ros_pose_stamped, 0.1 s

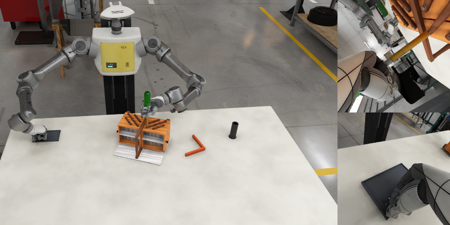R 542 -484 6, -15 -16 -98, -44 89 -8, 0, tips 19 44 122, 20 57 123, 7 47 75, -11 44 67. L 736 116 277, 89 -44 -10, 45 89 10, 0, tips 23 -65 115, 22 -42 71, 6 -40 72, -11 -39 64. Base. Camera 2077 -5 1333, -78 15 -60, 15 99 5
right_pose: {position: {x: 0.5422, y: -0.4840, z: 0.0057}, orientation: {x: 0.221, y: -0.969, z: 0.063, w: 0.090}}
right_gripper: {position: 0.0000}
right_thumb: {thumb_x: 0.0186, thumb_y: 0.0442, thumb_z: 0.1220}
right_index: {index_x: 0.0195, index_y: 0.0566, index_z: 0.1233}
right_middle: {middle_x: 0.0069, middle_y: 0.0466, middle_z: 0.0746}
right_ring: {ring_x: -0.0106, ring_y: 0.0445, ring_z: 0.0665}
left_pose: {position: {x: 0.7356, y: 0.1157, z: 0.2770}, orientation: {x: 0.203, y: 0.713, z: -0.120, w: 0.660}}
left_gripper: {position: 0.0000}
left_thumb: {thumb_x: 0.0227, thumb_y: -0.0651, thumb_z: 0.1148}
left_index: {index_x: 0.0218, index_y: -0.0422, index_z: 0.0709}
left_middle: {middle_x: 0.0059, middle_y: -0.0402, middle_z: 0.0718}
left_ring: {ring_x: -0.0105, ring_y: -0.0390, ring_z: 0.0641}
base: {forward: 0.0000, left: 0.0000, turn_left: 0.000}

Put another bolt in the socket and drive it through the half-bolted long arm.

right_pose: {position: {x: 0.5419, y: -0.4844, z: 0.0042}, orientation: {x: 0.221, y: -0.969, z: 0.063, w: 0.091}}
right_gripper: {position: 0.0002}
right_thumb: {thumb_x: 0.0176, thumb_y: 0.0462, thumb_z: 0.1220}
right_index: {index_x: 0.0196, index_y: 0.0555, index_z: 0.1232}
right_middle: {middle_x: 0.0068, middle_y: 0.0469, middle_z: 0.0743}
right_ring: {ring_x: -0.0105, ring_y: 0.0445, ring_z: 0.0666}
left_pose: {position: {x: 0.7359, y: 0.1157, z: 0.2768}, orientation: {x: 0.205, y: 0.712, z: -0.119, w: 0.660}}
left_thumb: {thumb_x: 0.0245, thumb_y: -0.0712, thumb_z: 0.1097}
left_index: {index_x: 0.0224, index_y: -0.0497, index_z: 0.0610}
left_middle: {middle_x: 0.0057, middle_y: -0.0503, middle_z: 0.0631}
left_ring: {ring_x: -0.0110, ring_y: -0.0470, ring_z: 0.0580}
base: {forward: 0.0000, left: -0.0001, turn_left: 0.000}
